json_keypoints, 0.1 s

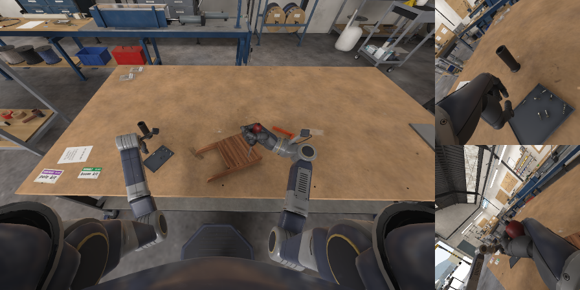R 437 -79 282, -23 97 3, 97 23 6, 0, tips 35 65 102, 20 38 68, 6 37 68, -9 32 64, -22 31 61. L 517 372 66, 3 -3 -100, -79 -62 0, 1, tips 18 -36 106, 18 -58 108, 6 -44 74, -10 -40 66, -22 -40 59. Base. Head 0 55. Camera 105 0 698, 57 0 -82, 0 -100 0
{"right": {"points": [464.2, -196.3, 278.6, 427.2, -81.7, 281.9, 446.6, -77.2, 283.1], "thumb": [34.9, 65.4, 101.9], "index": [20.1, 38.2, 68.0], "middle": [5.8, 36.7, 67.9], "ring": [-8.8, 32.0, 63.7], "little": [-21.7, 30.7, 61.2]}, "left": {"points": [513.6, 375.7, 185.5, 508.6, 365.3, 65.6, 524.8, 378.0, 65.6], "thumb": [17.5, -35.5, 106.0], "index": [18.5, -58.4, 107.9], "middle": [6.2, -43.9, 74.4], "ring": [-10.1, -40.2, 65.9], "little": [-21.7, -39.6, 59.2]}, "base": [0.0, 0.0, 0.000], "head": [-0.001, 0.958]}

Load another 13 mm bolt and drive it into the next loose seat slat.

{"right": {"points": [464.3, -196.2, 279.6, 427.3, -81.7, 282.2, 446.7, -77.2, 283.4], "thumb": [34.0, 69.6, 99.0], "index": [21.2, 46.3, 55.0], "middle": [4.8, 42.7, 56.9], "ring": [-10.8, 41.0, 54.7], "little": [-22.7, 41.7, 47.3]}, "left": {"points": [492.7, 353.2, 179.7, 493.5, 339.9, 60.0, 504.9, 357.3, 60.0], "thumb": [17.5, -35.6, 106.0], "index": [18.0, -58.1, 107.9], "middle": [6.4, -43.9, 74.4], "ring": [-10.2, -40.1, 65.9], "little": [-21.6, -39.6, 59.3]}, "base": [0.0, 0.1, 0.000]}
